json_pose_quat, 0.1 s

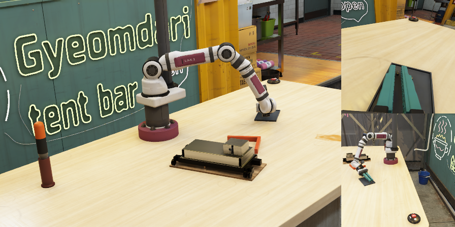R 183 482 22, -63 69 -36, 74 67 0, 11. Camera 1545 -1274 748, -72 63 -31, 67 74 -7
{"arm": {"position": [0.183, 0.482, 0.022], "rotation": [0.517, -0.334, -0.753, -0.231], "gripper": 0.011}}

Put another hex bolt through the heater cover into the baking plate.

{"arm": {"position": [0.183, 0.481, 0.018], "rotation": [0.518, -0.339, -0.750, -0.232]}}
